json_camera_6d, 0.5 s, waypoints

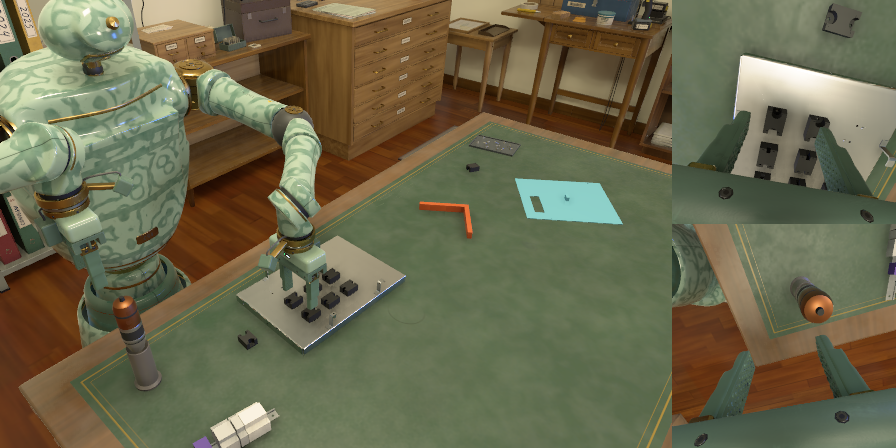R -393 75 824, 1 83 56, 70 40 -60, 60. L -71 135 1013, 0 82 57, -70 -41 59, 63. Base. Camera 775, -1 -82 -57
{"right": {"position": [-0.393, 0.075, 0.824], "rotation": [0.717, -0.399, 0.572, 0.697, 0.399, -0.595], "gripper": 0.060}, "left": {"position": [-0.071, 0.135, 1.013], "rotation": [-0.718, 0.399, -0.570, -0.696, -0.406, 0.592], "gripper": 0.063}, "base": [0.000, 0.000, 0.000]}

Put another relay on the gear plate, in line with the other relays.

{"right": {"position": [-0.393, 0.075, 0.824], "rotation": [0.717, -0.400, 0.571, 0.697, 0.400, -0.595], "gripper": 0.060}, "left": {"position": [-0.174, 0.159, 0.973], "rotation": [-0.740, 0.387, -0.550, -0.672, -0.420, 0.610], "gripper": 0.066}, "base": [0.000, 0.000, 0.000]}
